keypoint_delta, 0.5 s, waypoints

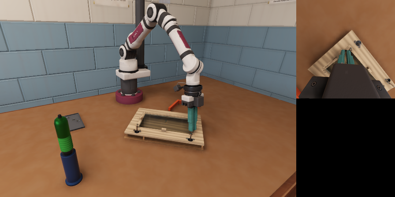R 185 371 556, 8 98 -16, -86 -1 -52, 6. Camera 426, 1 40 91, 100 -2 0

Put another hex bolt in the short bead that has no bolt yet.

R498505501497499494506500503
